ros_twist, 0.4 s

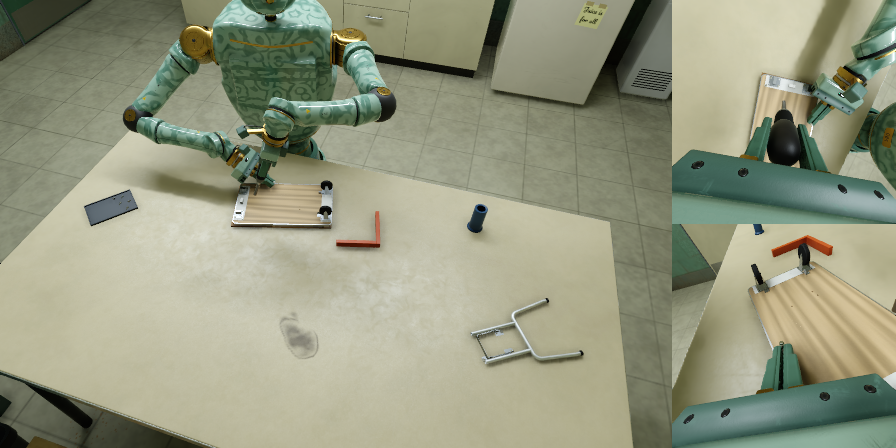R 397 -7 790, 21 79 -57, 97 -26 0, 2. L 510 7 963, -9 -33 -94, -100 1 9, 34. Base. Camera 1477 246 1854, -65 -2 -76, -4 100 1

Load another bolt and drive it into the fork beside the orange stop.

right_twist: {linear: {x: 0.002, y: -0.001, z: 0.014}, angular: {x: 0.00, y: 0.00, z: 0.00}}
right_gripper: {position: 0.005}
left_twist: {linear: {x: -0.008, y: 0.133, z: 0.037}, angular: {x: -0.46, y: 0.32, z: 0.37}}
left_gripper: {position: 0.024}
cmd_vel: {linear: {x: 0.000, y: 0.000}, angular: {z: 0.000}}
